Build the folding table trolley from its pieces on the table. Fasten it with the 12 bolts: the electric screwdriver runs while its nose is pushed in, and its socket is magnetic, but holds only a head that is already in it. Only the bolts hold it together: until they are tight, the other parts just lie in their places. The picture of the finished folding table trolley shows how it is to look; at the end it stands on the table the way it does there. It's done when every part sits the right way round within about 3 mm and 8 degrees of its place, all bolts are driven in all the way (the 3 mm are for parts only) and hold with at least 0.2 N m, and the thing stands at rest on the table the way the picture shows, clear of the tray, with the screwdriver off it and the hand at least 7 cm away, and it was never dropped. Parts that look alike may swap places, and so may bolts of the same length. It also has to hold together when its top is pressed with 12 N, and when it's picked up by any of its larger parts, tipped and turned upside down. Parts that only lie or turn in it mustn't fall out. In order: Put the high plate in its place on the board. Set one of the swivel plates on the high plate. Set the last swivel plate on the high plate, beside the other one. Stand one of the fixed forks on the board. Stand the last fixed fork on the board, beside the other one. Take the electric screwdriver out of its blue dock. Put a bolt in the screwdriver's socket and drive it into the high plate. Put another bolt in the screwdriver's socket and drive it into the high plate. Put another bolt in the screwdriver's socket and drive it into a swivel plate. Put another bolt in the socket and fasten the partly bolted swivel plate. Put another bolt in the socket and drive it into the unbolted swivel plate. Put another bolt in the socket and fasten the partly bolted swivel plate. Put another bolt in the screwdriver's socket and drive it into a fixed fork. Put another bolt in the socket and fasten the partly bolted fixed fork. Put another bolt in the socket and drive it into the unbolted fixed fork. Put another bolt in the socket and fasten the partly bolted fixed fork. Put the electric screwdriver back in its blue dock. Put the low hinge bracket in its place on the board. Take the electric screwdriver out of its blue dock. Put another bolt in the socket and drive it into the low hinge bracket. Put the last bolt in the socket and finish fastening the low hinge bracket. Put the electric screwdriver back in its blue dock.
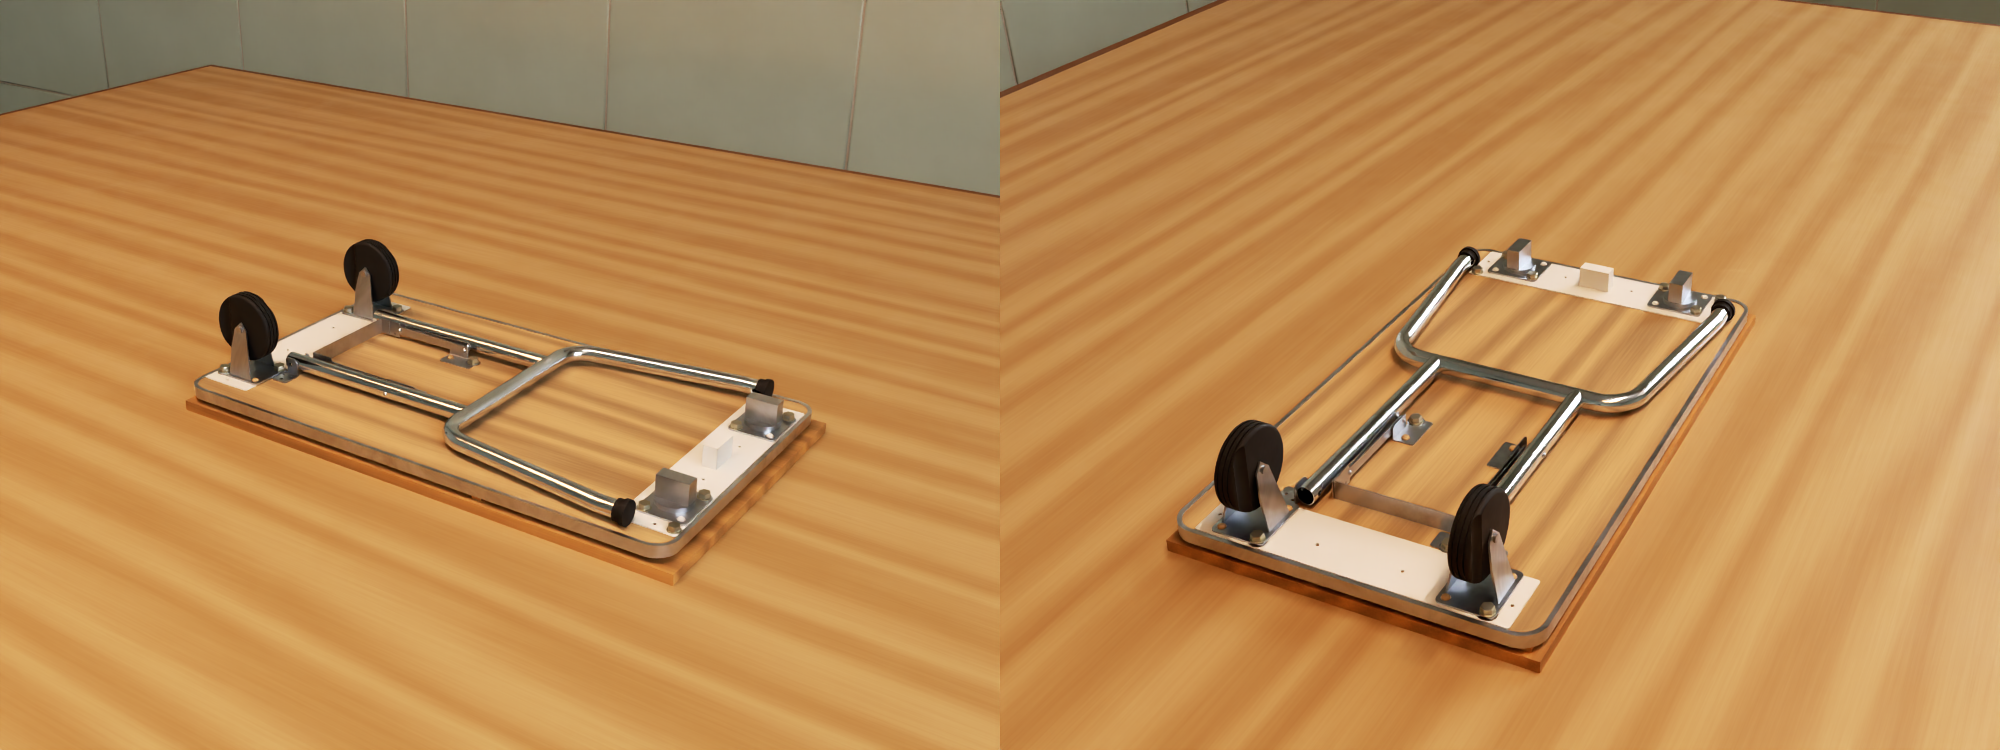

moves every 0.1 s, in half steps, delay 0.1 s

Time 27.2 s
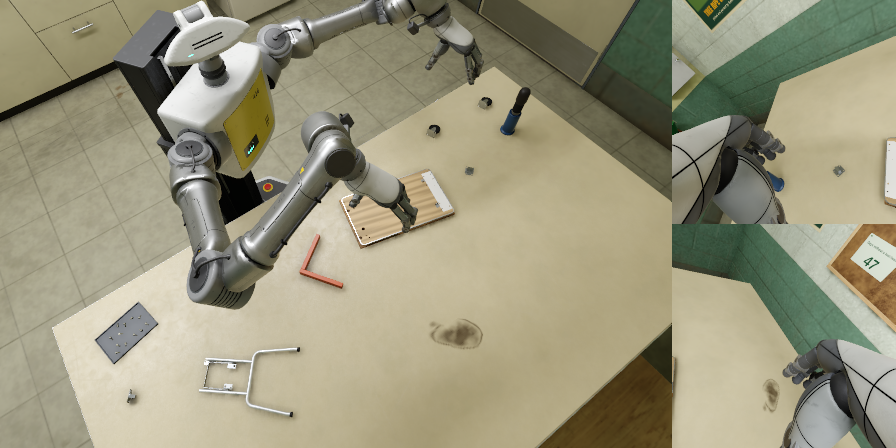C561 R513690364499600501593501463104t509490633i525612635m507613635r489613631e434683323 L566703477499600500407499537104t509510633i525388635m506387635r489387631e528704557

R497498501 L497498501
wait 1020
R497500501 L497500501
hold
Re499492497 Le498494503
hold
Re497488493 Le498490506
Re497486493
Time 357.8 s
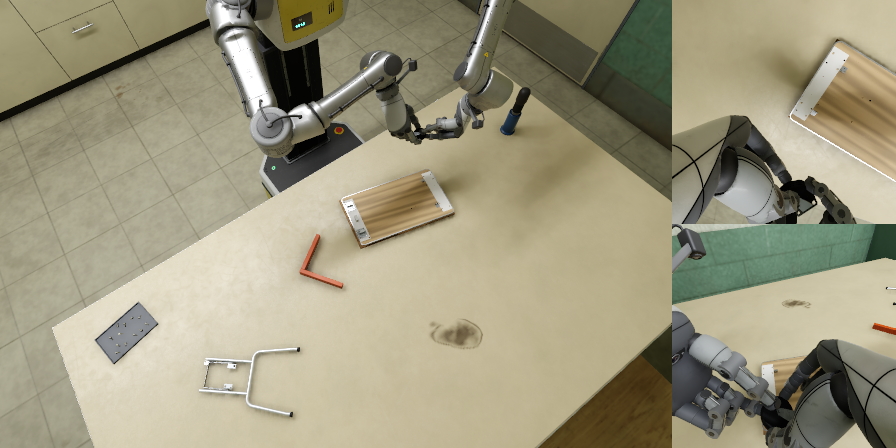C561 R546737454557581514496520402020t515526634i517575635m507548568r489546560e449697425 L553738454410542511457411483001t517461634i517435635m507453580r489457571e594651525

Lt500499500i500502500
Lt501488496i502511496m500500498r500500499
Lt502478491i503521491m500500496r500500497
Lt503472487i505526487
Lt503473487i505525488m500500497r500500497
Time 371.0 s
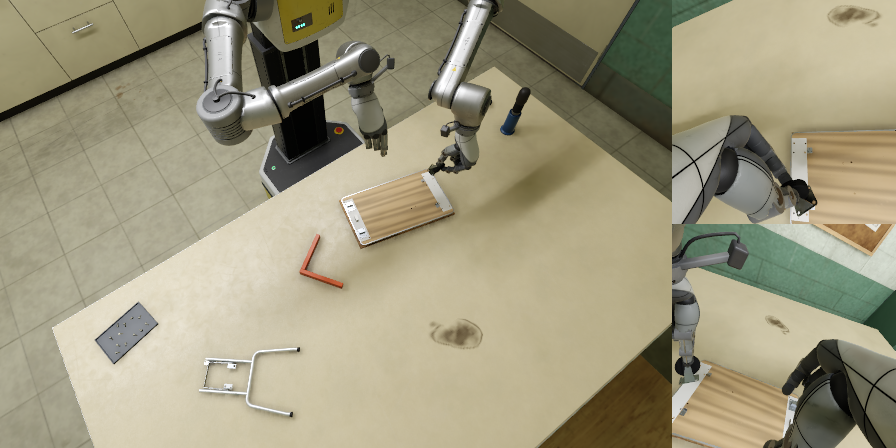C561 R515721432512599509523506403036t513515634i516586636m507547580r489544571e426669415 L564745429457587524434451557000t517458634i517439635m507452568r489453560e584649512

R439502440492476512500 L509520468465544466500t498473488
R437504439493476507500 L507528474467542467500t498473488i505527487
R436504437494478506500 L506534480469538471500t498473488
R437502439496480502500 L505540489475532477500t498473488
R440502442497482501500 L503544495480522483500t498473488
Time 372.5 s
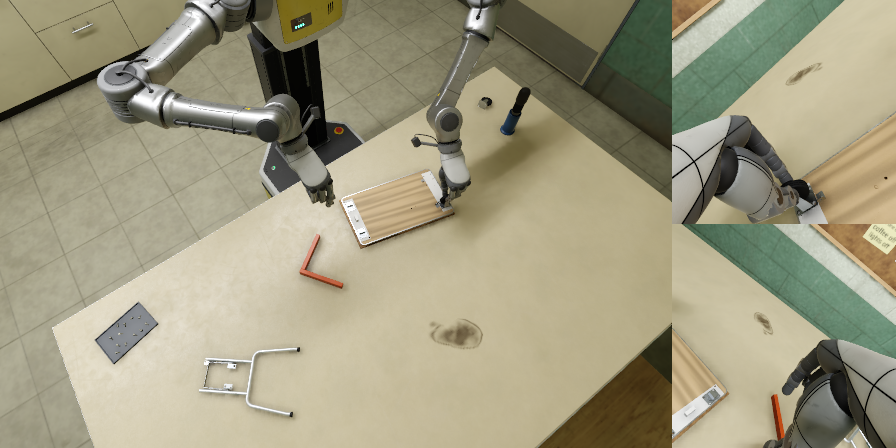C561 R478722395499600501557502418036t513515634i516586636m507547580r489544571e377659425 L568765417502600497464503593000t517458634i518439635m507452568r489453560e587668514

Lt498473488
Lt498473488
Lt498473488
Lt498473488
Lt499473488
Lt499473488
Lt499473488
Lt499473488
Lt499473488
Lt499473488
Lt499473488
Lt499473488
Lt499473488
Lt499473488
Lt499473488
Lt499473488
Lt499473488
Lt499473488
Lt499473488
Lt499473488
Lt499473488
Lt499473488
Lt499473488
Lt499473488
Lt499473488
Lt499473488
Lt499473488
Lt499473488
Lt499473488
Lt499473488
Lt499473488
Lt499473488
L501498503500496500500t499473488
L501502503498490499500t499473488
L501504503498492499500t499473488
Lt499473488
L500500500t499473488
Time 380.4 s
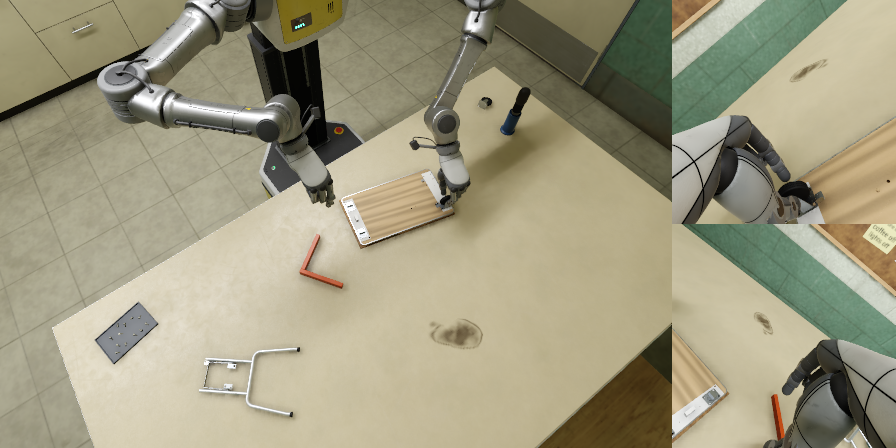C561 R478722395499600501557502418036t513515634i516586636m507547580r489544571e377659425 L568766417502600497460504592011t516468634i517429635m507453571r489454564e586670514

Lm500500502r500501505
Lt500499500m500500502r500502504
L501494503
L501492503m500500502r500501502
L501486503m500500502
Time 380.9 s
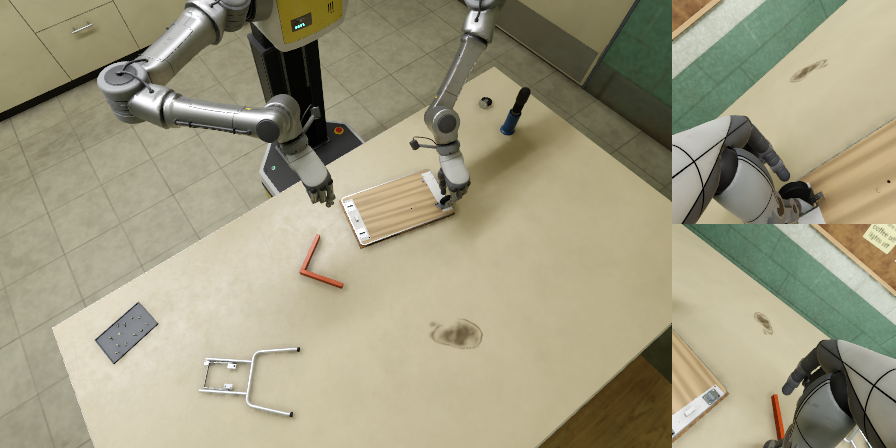C561 R478722395499600501557502418036t513515634i516586636m507547580r489544571e377659425 L568766417502600497460504592012t515469634i517429636m507453576r489456571e587670514

L500480504m499500502
L500472504m499500502
L501470506m500500502
L501480506m500500502
L501492503m500499502
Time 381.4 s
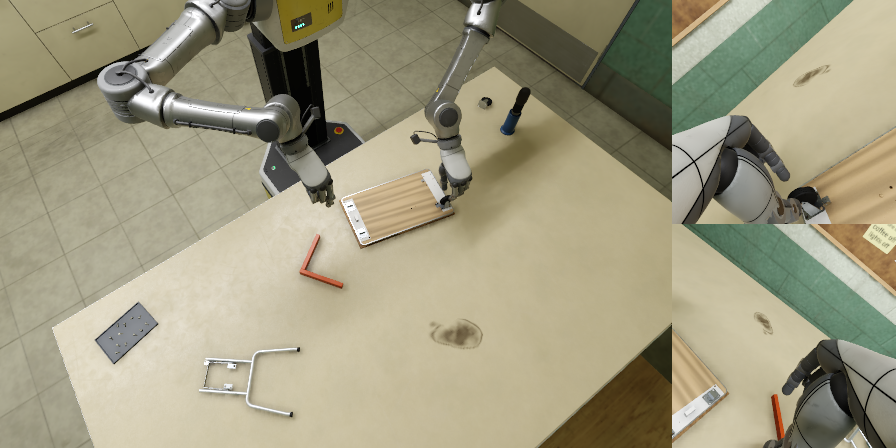C561 R478722395499600501557502418036t513515634i516586636m507547580r489544571e377659425 L568760418502600497460504591011t515469634i517429636m507454579r489456572e587666515

hold
hold
hold
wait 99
L501494503t500501500i500499500
L503478507t499504500i499496500e498480496
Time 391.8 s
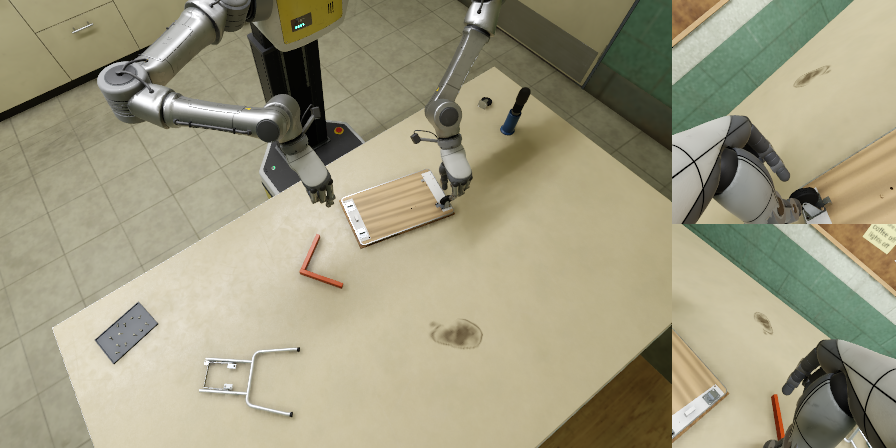C561 R478722395499600501557502418036t513515634i516586636m507547580r489544571e377659425 L568760418502600497460504592012t515469634i517430636m507453580r489456572e588665515

Re504506498 L505460515500498500500t499508500i500492500
L515456540500494500500t499510500i500490500
L530464569502492501500t498511500i500489500
L542468584502490501500t499509500i500491500e539464561
L543482592502490501500
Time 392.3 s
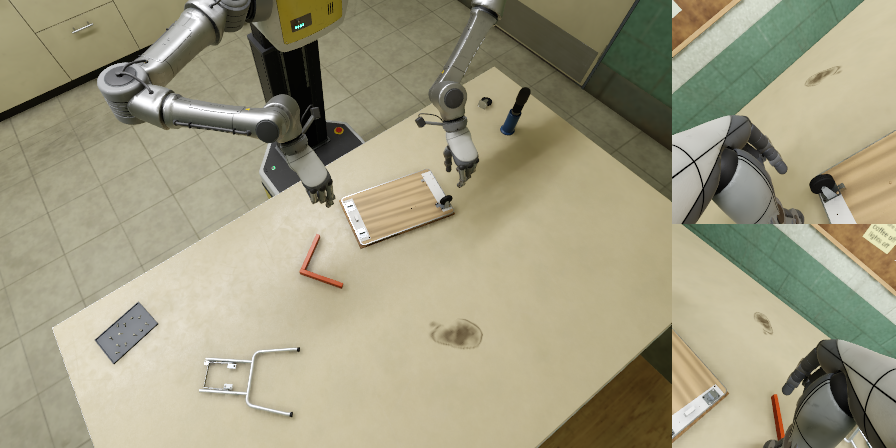C561 R478722395500600502557502418036t513515634i516586636m507547580r489544571e377660425 L573751427502600497456504590030t513481634i517417636m507453580r489456572e593657522

L542490593502490501500
L543496596503490502500e535488575
L543500596503490502500
L544500595502490501500e529492578
L544502595502490501500
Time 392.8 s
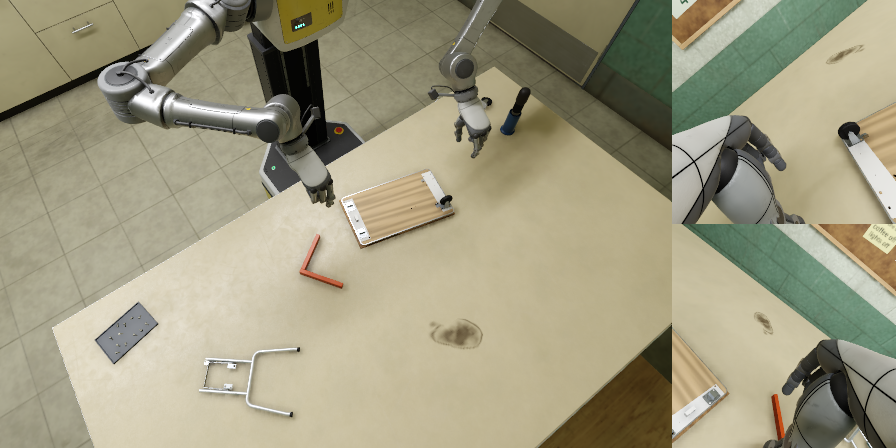C561 R478722395499600502557502418036t513515634i516586636m507547580r489544571e377660425 L585749452502600498447502585036t513485634i517413636m507453580r489456572e603653543

L544504595502492501500
L544506595502492501500e518496583
L544506595501490503500
L544510595501490503500
L543514592502492501500e503500580
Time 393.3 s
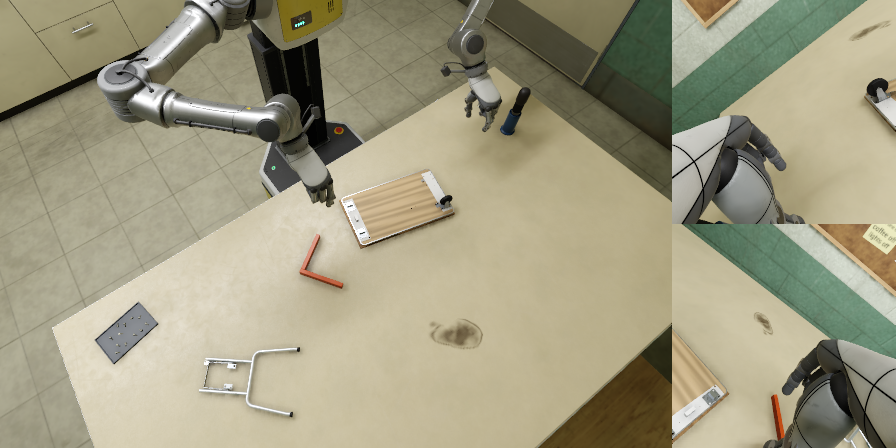C561 R478722395499600501557502418036t513515634i516586636m507547580r489544571e377659424 L597750478500600498440502580036t513485634i517413636m507453580r489456572e609652567

L543516589502492501500
L544516587502490501500
L544518587502490501500
L542522591502490501500e490500567
L541526588502492501500
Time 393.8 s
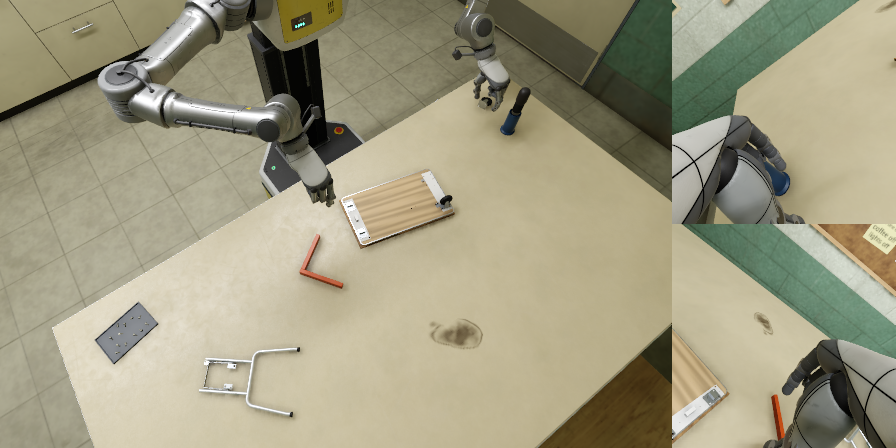C561 R478722395499600501557502418036t513515634i516586636m507547580r489544571e377660424 L609755502500600499433500575036t513485634i517413636m507453580r489456572e609653590

L538528581502492501500
L533532571501492503500
L528534560499492502500
L522536547500492500500
L515538533e504516498
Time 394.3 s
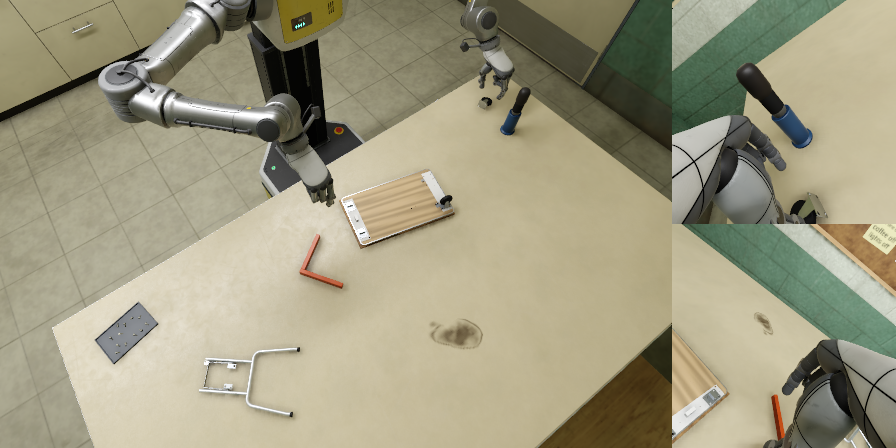C561 R478722396499600501557501418036t513515634i516586636m507547580r489544571e377660424 L619764522499600500428499569036t513485634i517413636m507453580r489456572e606654605

L505536518500498500500
L500530507
L498518503
L497504501
hold
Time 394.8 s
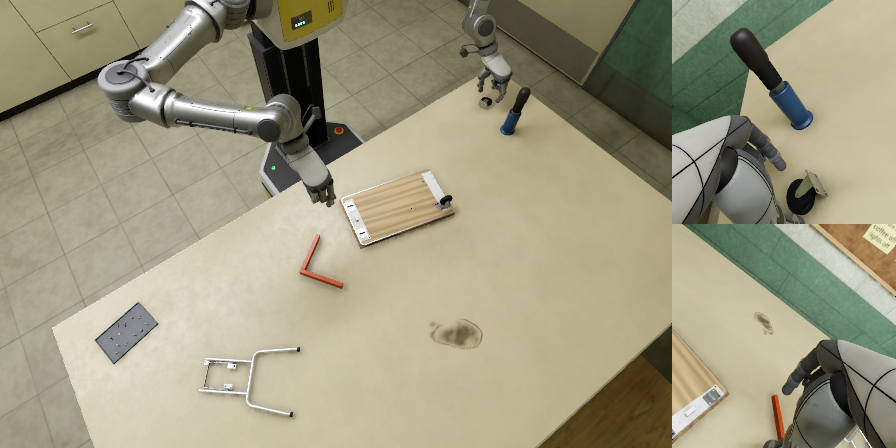C561 R478722395499600501557502418036t513515634i516586636m507547580r489544571e377659424 L620772525498600500427499568036t513485634i517413636m507453580r489456572e607659605

hold
hold
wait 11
L497508501
L497522501
L497530501
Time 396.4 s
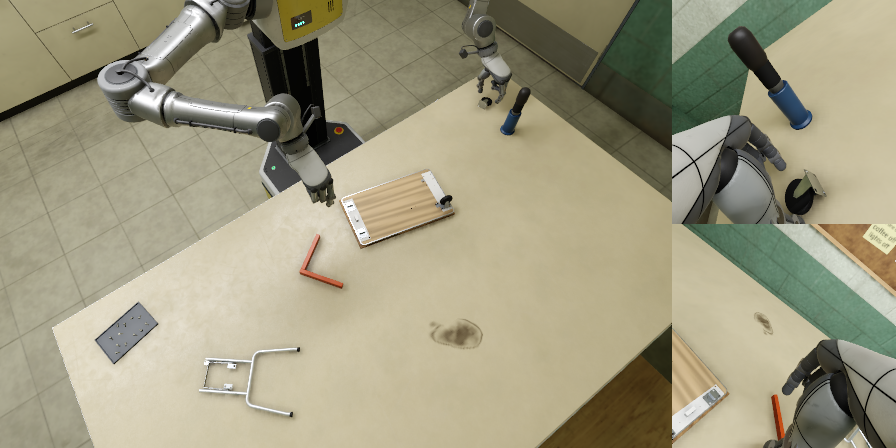C561 R478722396499600501557502418036t513515634i516586636m507547580r489544571e377659424 L620774525499600500427499568036t513485634i517413636m507453580r489456572e607659604

L497526501
L498516503
hold
L497500501
hold
hold
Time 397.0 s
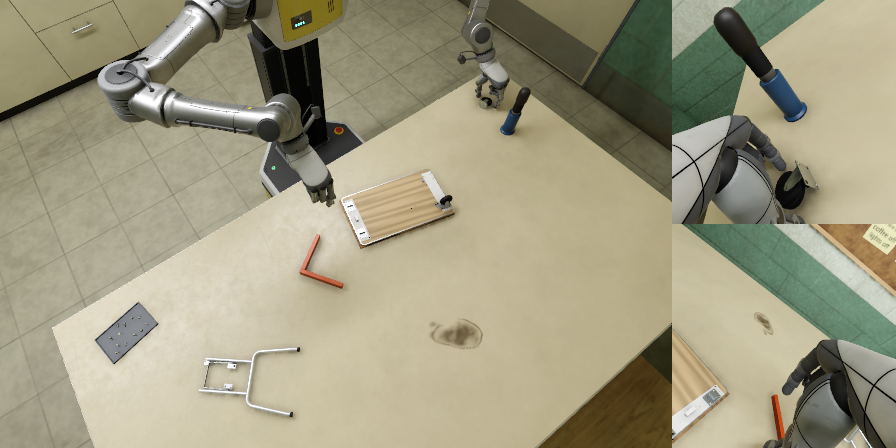C561 R478722396499600501557502418036t513515634i516586636m507547580r489544571e377659424 L620779525499600500427499568036t513485634i517413636m507453580r489456572e608664602

hold
hold
Li499500500
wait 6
Li500500499
Li501500499
hold
Li500500501
Lt500499500i500503501
Lt501495500i500506501
Lt501492500i500510500
Lt502490500i500511500
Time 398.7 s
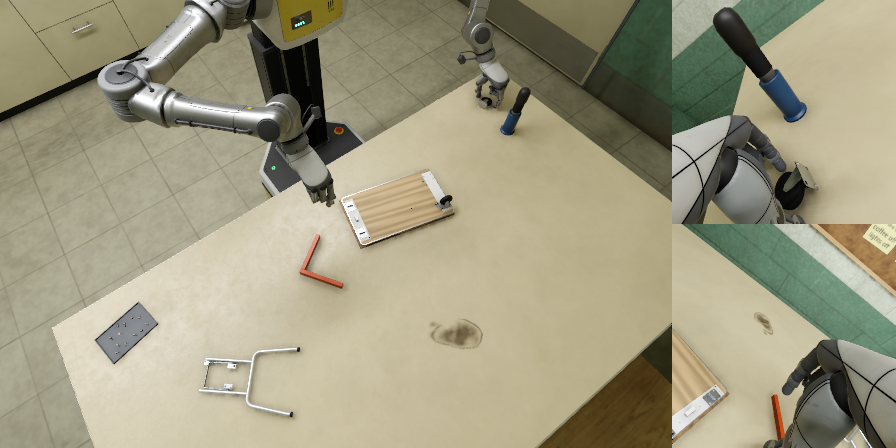C561 R478722395499600501557502418036t513515634i516586636m507547580r489544571e377659424 L620779525499600500427499568034t513484634i516415636m507453580r489456572e608664602

Lt502491500
Lt501492500i500507500
Lt500499499i501506499
Lt500489497i502517496m500500497r500500498
Lt502478493i504526491r500500497
